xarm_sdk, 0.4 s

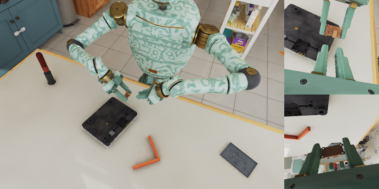R 465 -31 903, -1 75 -66, -100 -3 -3, 42. L 464 40 941, -1 -75 -66, -100 0 1, 15. Base. Camera 1014 246 1671, -59 -21 -78, -39 92 4
right.set_servo_cartesian([464.6, -31.2, 902.6, -177.4, 48.3, -86.0])
right.set_gripper_position(324)
left.set_servo_cartesian([464.4, 39.5, 940.5, 179.4, -48.9, -89.8])
left.set_gripper_position(116)
base.move(0.0, 0.0, 0.0)

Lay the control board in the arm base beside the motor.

right.set_servo_cartesian([469.0, -7.8, 904.4, -180.0, 48.5, -89.8])
right.set_gripper_position(294)
left.set_servo_cartesian([465.5, 36.6, 939.7, 179.7, -49.0, -89.8])
